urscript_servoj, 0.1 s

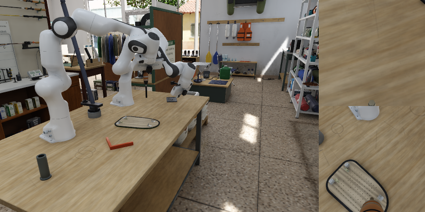R joints 17 4 19 111 34 76 66, 446 41 363, -43 38 -82, 67 74 -1, 33. L joints -1 23 6 116 -10 67 -8, 564 343 130, -42 14 -90, 31 95 1, 2. Camera 1133 -1221 605, -40 86 -32, 91 42 -2
servoj([0.3015, 0.0780, 0.3252, 1.9403, 0.5926, 1.3200, 1.1599]) # right
rq_move(151) # right
servoj([-0.0233, 0.4097, 0.1003, 2.0214, -0.1663, 1.1672, -0.1402]) # left
rq_move(248) # left

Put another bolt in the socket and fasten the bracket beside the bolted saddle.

servoj([0.3015, 0.0764, 0.3252, 1.9407, 0.5938, 1.3203, 1.1609]) # right
rq_move(182) # right
servoj([0.0185, 0.4928, 0.1172, 1.8736, -0.0258, 1.3823, 0.0633]) # left
rq_move(238) # left
